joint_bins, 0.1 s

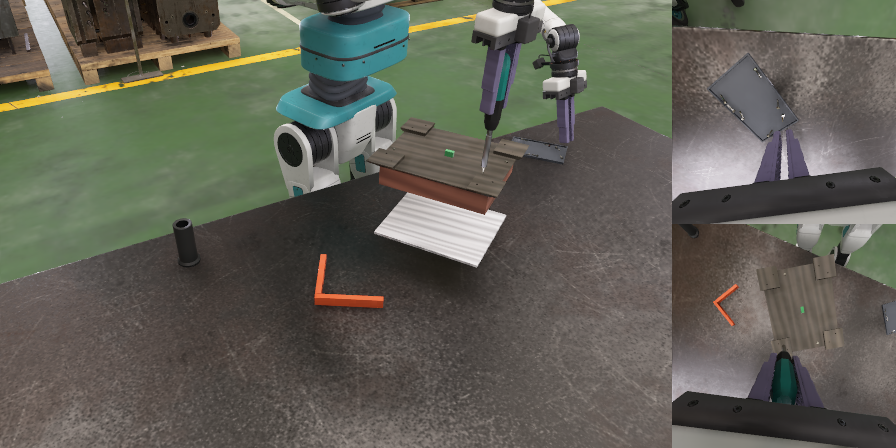R joints 102 27 -85 58 -85 106 -143, 579 -232 355, -3 1 -100, 9 100 0, 27. L joints 42 56 -58 96 -123 66 -151, 516 326 49, 29 -6 -95, 13 99 -2, 10. Torso joints 409. Base. Camera 1045 -1125 802, -56 58 -59, 72 69 0

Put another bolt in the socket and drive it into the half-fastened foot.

127 128 128 125 128 127 116 0 128 128 128 127 128 128 127 39 128 128 128 128
